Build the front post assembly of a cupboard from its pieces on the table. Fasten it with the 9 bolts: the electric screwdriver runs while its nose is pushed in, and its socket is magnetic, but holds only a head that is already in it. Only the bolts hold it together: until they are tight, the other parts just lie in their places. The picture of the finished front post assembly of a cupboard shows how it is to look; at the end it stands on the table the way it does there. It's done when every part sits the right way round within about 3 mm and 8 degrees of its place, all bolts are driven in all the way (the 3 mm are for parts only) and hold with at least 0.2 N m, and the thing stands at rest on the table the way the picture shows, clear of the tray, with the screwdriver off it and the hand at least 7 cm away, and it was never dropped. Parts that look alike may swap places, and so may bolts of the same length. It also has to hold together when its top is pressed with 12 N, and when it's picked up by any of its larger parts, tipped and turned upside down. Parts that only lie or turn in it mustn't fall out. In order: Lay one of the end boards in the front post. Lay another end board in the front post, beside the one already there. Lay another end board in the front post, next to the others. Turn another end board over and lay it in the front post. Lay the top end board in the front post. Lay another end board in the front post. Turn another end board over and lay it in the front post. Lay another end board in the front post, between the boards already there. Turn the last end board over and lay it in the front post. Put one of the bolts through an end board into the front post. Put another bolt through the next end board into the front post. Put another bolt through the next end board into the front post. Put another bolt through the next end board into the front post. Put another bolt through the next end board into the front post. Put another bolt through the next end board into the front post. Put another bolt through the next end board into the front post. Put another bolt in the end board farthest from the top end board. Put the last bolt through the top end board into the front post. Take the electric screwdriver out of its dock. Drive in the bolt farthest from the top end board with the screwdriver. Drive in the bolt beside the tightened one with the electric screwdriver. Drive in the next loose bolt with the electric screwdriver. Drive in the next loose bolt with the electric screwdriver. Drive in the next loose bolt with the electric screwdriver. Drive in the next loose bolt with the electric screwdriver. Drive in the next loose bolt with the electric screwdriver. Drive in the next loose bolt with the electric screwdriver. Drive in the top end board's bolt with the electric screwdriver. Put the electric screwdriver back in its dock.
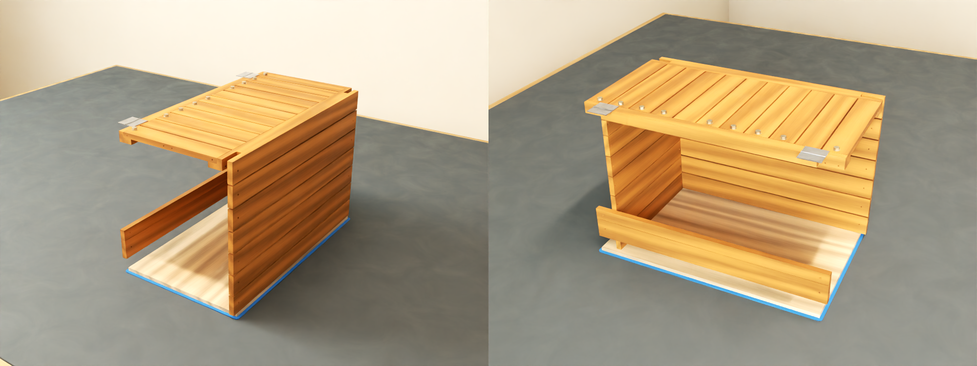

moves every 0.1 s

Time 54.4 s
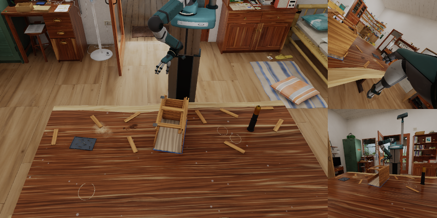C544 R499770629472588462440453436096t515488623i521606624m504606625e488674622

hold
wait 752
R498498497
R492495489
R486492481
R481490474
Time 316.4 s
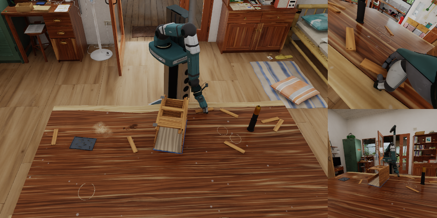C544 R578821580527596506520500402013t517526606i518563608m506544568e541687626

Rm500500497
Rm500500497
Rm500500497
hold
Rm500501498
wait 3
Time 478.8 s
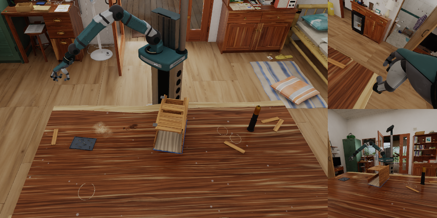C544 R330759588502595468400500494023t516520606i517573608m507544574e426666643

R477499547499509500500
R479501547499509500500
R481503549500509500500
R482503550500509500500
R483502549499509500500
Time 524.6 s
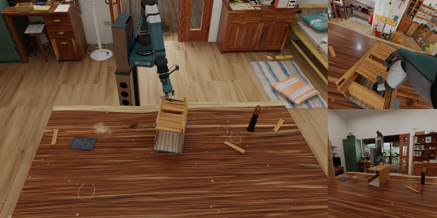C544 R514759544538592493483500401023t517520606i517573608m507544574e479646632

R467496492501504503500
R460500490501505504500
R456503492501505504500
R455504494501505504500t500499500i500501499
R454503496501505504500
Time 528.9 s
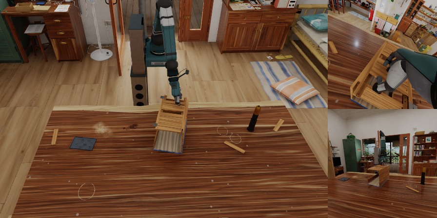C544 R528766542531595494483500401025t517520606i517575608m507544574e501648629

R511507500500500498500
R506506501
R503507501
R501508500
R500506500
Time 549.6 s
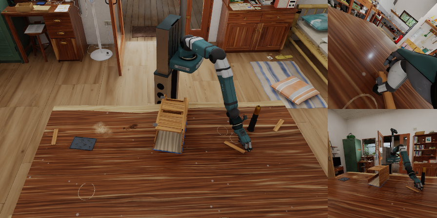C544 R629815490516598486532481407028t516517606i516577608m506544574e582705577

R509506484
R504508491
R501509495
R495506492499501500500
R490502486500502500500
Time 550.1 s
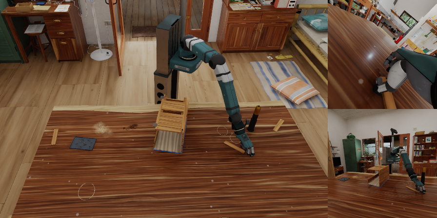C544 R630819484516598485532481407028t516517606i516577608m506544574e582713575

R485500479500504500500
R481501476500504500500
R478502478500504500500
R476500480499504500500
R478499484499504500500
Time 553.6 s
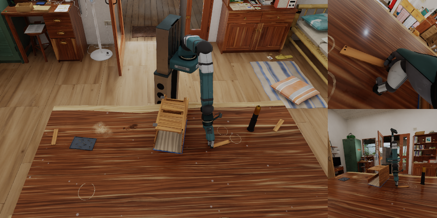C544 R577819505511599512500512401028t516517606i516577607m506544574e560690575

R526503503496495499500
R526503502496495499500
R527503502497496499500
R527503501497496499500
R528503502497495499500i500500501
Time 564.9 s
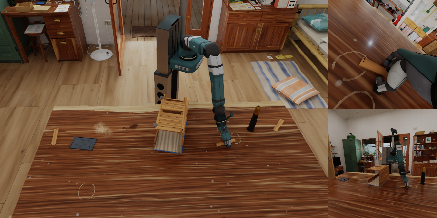C544 R602821505514599502514500401028t516517607i516577607m506544574e572694576

Ri500500499
hold
hold
hold
hold
hold
hold
hold
Ri500500501
hold
Rt500498500
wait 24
Rt501499500
R503496501499498501500
R508490502499496502500t501501500i500499500
R515490504499492503500t500503500i500497499
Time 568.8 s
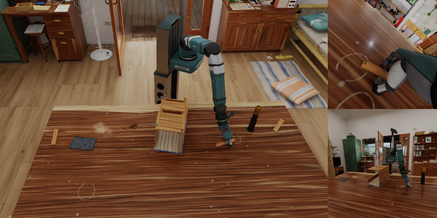C544 R604818506512599502519500402028t517517607i516576608m506544574e572693577

R521495507499489505500t500507499i501494498m500500497
R523499508498488506500t500511498i501490497
R522500507498489505500t499500500i500501501m500500501
R516502506499491504500
R512504504499494503500t500495501
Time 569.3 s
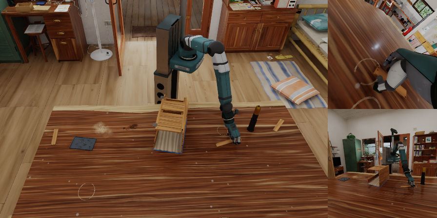C544 R614818509502600501537500407023t516521606i517574608m506544574e578693579

R507507502499497501500
R503508501
R500506501
R500502500500500500500
R500501500
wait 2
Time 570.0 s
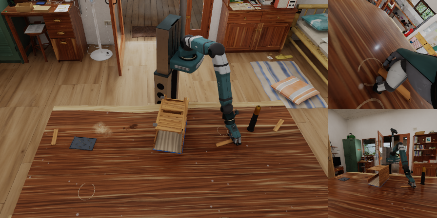C544 R615821509502600500539500408024t516520606i516574607m506544574e579695578

hold
hold
hold
Ri499500500
hold
Rt500500499
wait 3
Rt500500501
Ri499500501
hold
Rt501500500
Rt500500499i500500501
Rt501511500i501488501
Ri502488500
Ri501492500
Rt500502500i500499499
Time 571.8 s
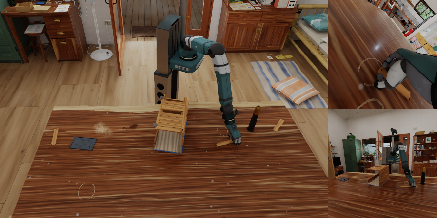C544 R615821509502600500539500408012t517528607i518565608m506544574e579695578

Rt499497498i500497498m500500499
Rt500500498i501494497m500500497
Rt500503498i501492497
Ri501494498m500500497
Rt501507498i502492498m500500497
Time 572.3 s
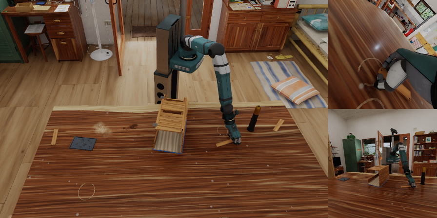C544 R615821509502600500539500408012t517527606i518564607m506544571e579695578

Rm500500497
Ri501491497m500500497
Rm500500497
Rm500500497
Rm500500497
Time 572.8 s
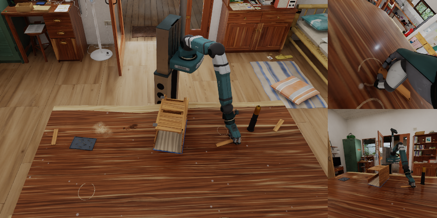C544 R615821509502600500539500408012t517527607i518564608m506544566e579695578

Rm500500497
Rm500501498
hold
Rm500501499
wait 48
R500500500
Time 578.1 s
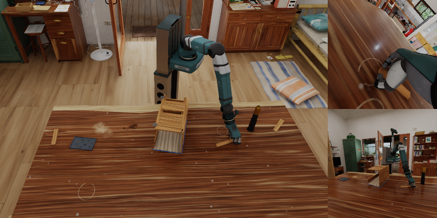C544 R615821509502600500539500408012t517527607i518564608m506545563e579695578

R500499500
R500497500t501506496
R500494500
R500489500
R500484501
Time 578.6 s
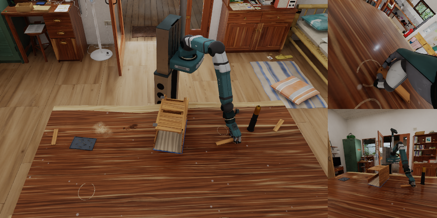C544 R615817509502600500539500408012t518527607i517564608m506545563e579693579

R499476501500502499500
R498468499499504496500
R497466499497507493500t499506496
R496469500497510490500
R496473501497511489500
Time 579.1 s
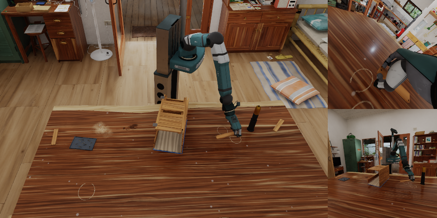C544 R614801509513599495527492404012t518527607i517564608m506545563e576681584

R496475500496511488500
R495478500496511487500
R496481500496511486500
R497483500496511486500
R496485501496510486500
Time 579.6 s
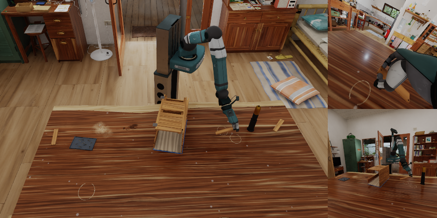C544 R613790509535592483503480402012t518527607i517564608m506545563e573674588

R496487501496510486500
R496491502497509485500
R496495502497509485500
R496497501496508485500
R496499500496508485500
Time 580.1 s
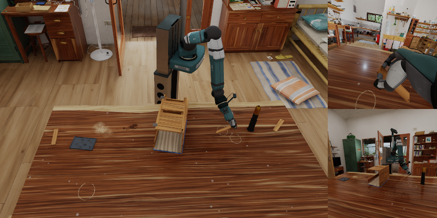C544 R611785509555578469481475405012t518527607i517564608m506545563e571673587

R496502501497508484500
R497502501497507483500
R497502501496506484500
R496502501496506484500
R496503501497506483500
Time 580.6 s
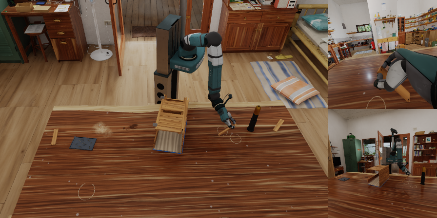C544 R610786509571556457462478410012t518528607i517564608m506545563e572680583

R497503501497505483500
R498503501496504483500
R497503500496504483500
R497503500497503483500
R497502500497503482500
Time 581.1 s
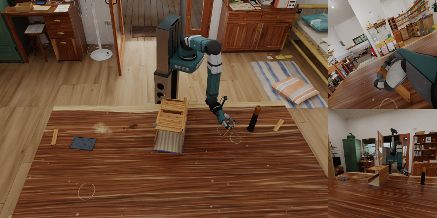C544 R609786509581529449450486414012t518528607i517564608m506545563e573690578

R497503500496502482500
R497503500496502483500
R497503500497501483500
R498502500497500484500
R498502500498500487500
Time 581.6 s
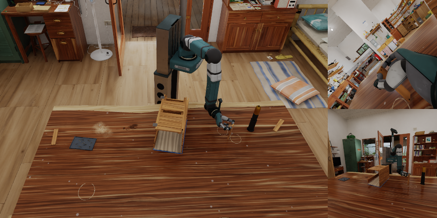C544 R608786509584500446446497416012t518528607i517564608m506545563e575702574

R498502499498500490500t499505496
R498502500498500492500
R499501500499500495500
hold
hold
hold
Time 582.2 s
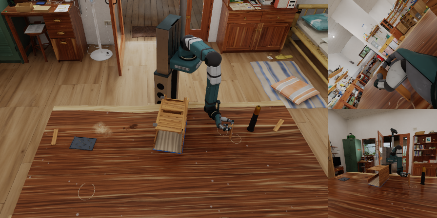C544 R607786509584490446446500416012t518528607i517564608m506545563e575707573

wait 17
Rt498505496
hold
hold
R500504504
R500508508500499500500t500505497
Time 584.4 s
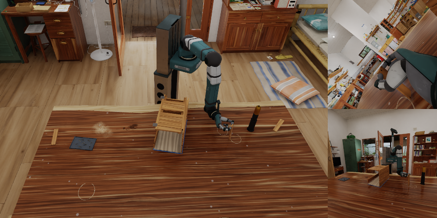C544 R607787510584490447446500416012t517528607i517564609m506545563e575707573

R496508510500500500500
R491505511501501502500t500504498i502492497
R483507514502502504500t500502499i501497499
R477511517504503506500t499499500i499501500
R473517519506504508500i499501500
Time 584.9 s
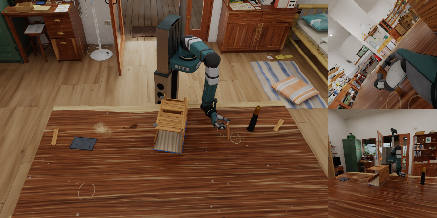C544 R601791517583497444444500417012t518528607i518565609m506545563e573708573

R473521521507504511500
R476523520509503513500t500501500i500501500m500499504
R480523516510502514500i500501499m500498507
R485522510510501515500m500499506
R488520507510500515500
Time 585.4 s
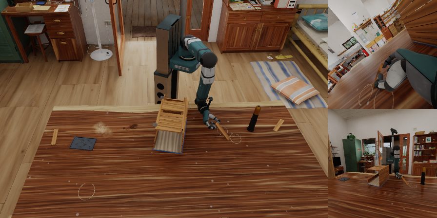C544 R589804526577525442440500420012t517528607i517566608m506543569e568706571

R492518505510499514500
R494516504509498513500
R495513501508498512500
R495509499507498511500
R495508498507498510500
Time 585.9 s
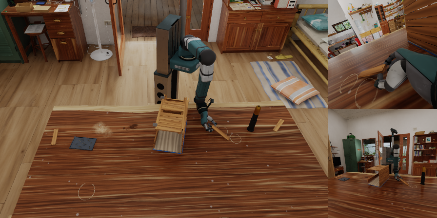C544 R585813528570551450442499418012t517528607i517566608m506544569e565702572

R496508497507497510500
R496508497506497510500
R496508498506497509500
R496507499505497508500
R497504499504498506500t500495500i500505500
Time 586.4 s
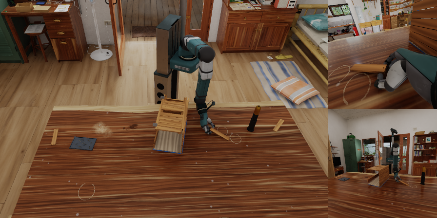C544 R583818527563567460447500415012t517528607i517566608m506544569e564698572

R498502500502499503500t500493501i499506500m500500503
R498500501t500496500i499504500
R496500502t499493500i499506500m500500503
R493499504500501500500t499495499m500500502
R490499506500502500500
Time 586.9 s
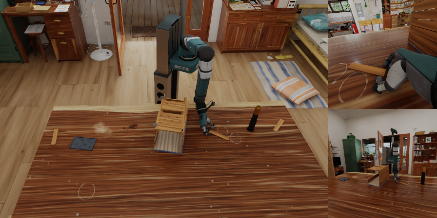C544 R581819528561569462447500415026t516519607i516575608m506544573e562697573

R489499508500502500500m500500501
R493499506
R497499502
hold
hold
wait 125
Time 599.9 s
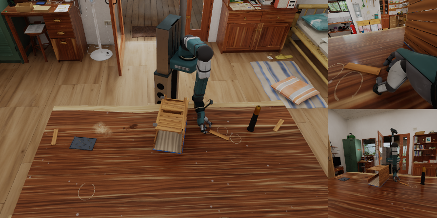C544 R578818530560569460445500416027t516518606i516576608m506544574e561696572

R501498499500498502500
R502495499500496505500
R503495498500494508500
R505497496500492510500
R506499495500491512500
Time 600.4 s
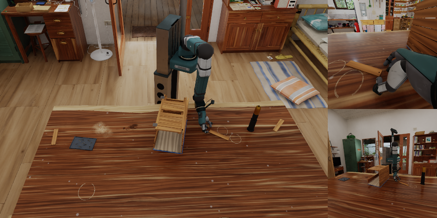C544 R579817529555576465453494412027t516518606i516576608m506544574e561693574

R506498496500490513500
R507498496499489513500
R507498496499489513500t500499500
R507498496500489513500
R507498497500489513500
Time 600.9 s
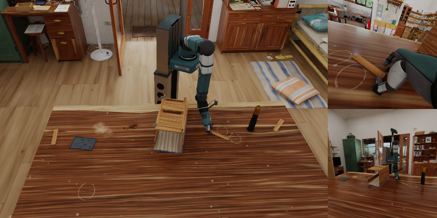C544 R582817527541588475474485405028t516517606i516576608m506544574e563689576

R507498497499489512500
R507499497499489512500i500501499
R507499497499488513500
R506499497499488512500i500501500
R506499497499489511500
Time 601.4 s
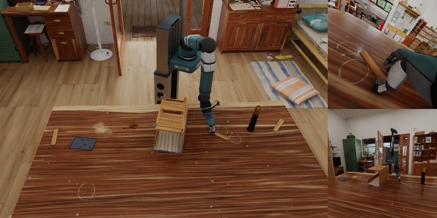C544 R585816526525595481499480402028t516517607i516577607m506544574e565686577

R506499498500490510500
R505499498500492508500
R503500498499494506500
R502505499499496504500
R500508499
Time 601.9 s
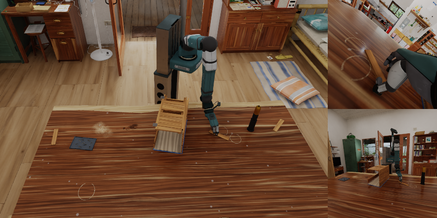C544 R586817525514597482515480403028t516517607i516577608m506544574e566685578

R495505491500501501500
R488501483500503500500
R485499477500504500500
R486499473500504500500
R489499472500504500500
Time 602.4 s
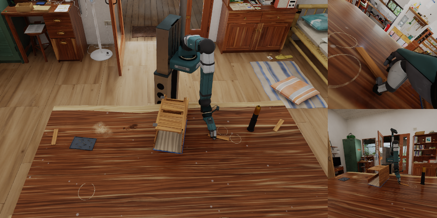C544 R581818516512598482511481402029t516517607i516577608m506544574e562688576

R492499472500503500500
R495500473500502500500
R498500477
R504501488502499501500
R510502500504496503500
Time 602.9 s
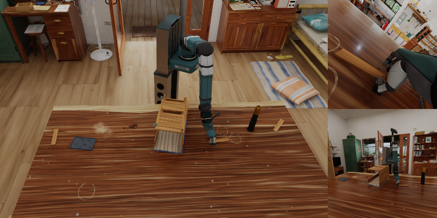C544 R579819504511598483508482402029t516517607i516577608m506544574e561691574

R513501506505495504500
R515500507505494504500
R516501506506494504500
R516502505506494504500
R515501505505495504500
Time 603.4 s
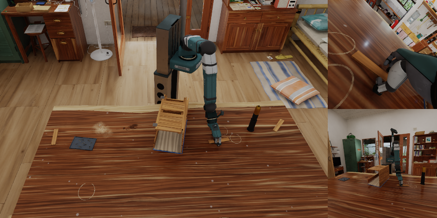C544 R587820507505600494519494402029t516517607i516577608m506544574e565690575

R514501505505495503500
R510503504504496502500
R506505503
R503504501501499501500
hold
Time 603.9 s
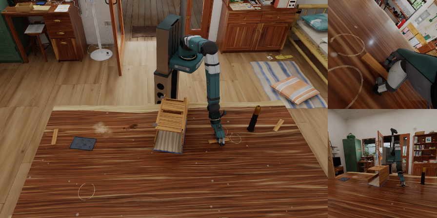C544 R591821509502600500525500403028t516517607i516577607m506544574e567691576

R500502501500500500500
R500501501
Rt501499500
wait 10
Rt501499501
hold
hold
Rt501498500
Rt501502500i501496500
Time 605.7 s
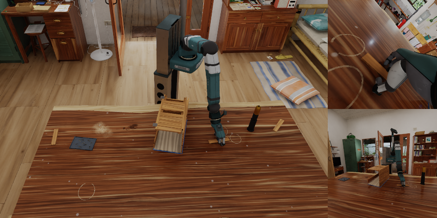C544 R591821509502600500525500403029t516517607i516577608m506544574e568691576

R499502501t501513499i501488500
Rt501512499i501488500
Rt501510500i501489500
Ri501495500
R500502501t499493500i500500499
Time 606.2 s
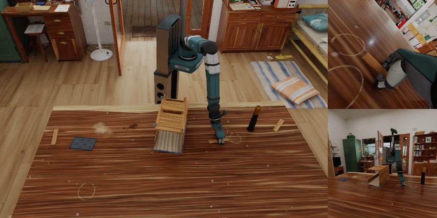C544 R591821509502600500525500403012t517527607i518565608m506544574e568691576

Rt499495499i500498498m500500498
Rt499498499i500496498m500500497
Rt500503499i501494498m500500497
Ri501495499m500500497
Rt501504499i501495499m500500497
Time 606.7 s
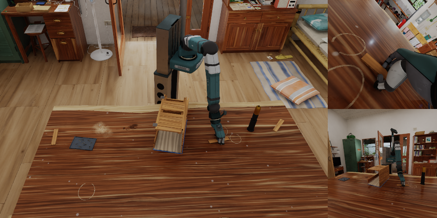C544 R591821509502600500525500403013t517525606i518563607m506544570e568691576

Ri501494499m500500497
Rt500503499m500500497
Rm500500497
Rm500500497
R500502499m500500497
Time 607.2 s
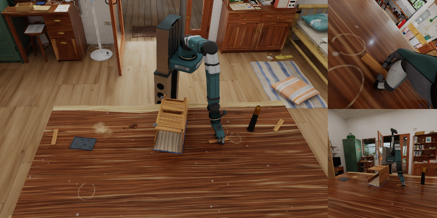C544 R591821509502600500525500403012t517526606i518563608m506544565e568691576

Rm500501498
hold
Rm500501499
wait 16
R500500499
R500498499
R500495499i501493497
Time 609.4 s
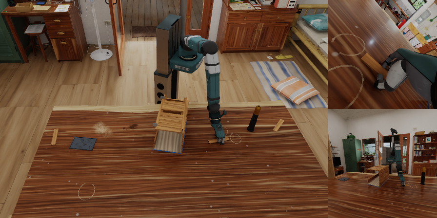C544 R591821509502600500525500403013t517526607i518563608m506545563e567691576

R500491500
R500486501
R499481501
R496474501500501500500
R493467501500502500500
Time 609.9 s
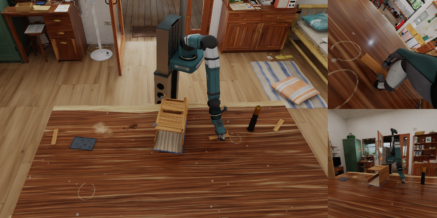C544 R590810510502600500524499403013t517526607i518563608m506545563e566684579

R490461502501502500500
R488456503501503500500
R486453504500504499500
R485453504500504499500
R485453504501503500500
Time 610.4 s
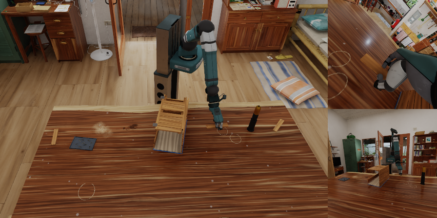C544 R583786512503600500518499402013t517526607i518563608m506545563e560666590

R485453504501503500500
R482454505500504499500
R478457507500505499500
R472463513501507499500
R466471519501509498500
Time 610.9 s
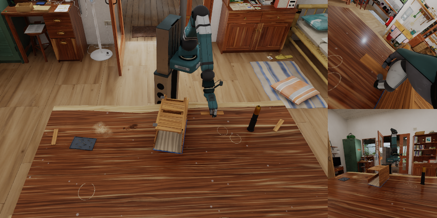C544 R571764517505600500508499400013t517526607i518563608m506545563e553651606

R461480522501510498500
R457487522501511498500
R456494522500512498500
R458498524500511498500
R464499524501510499500
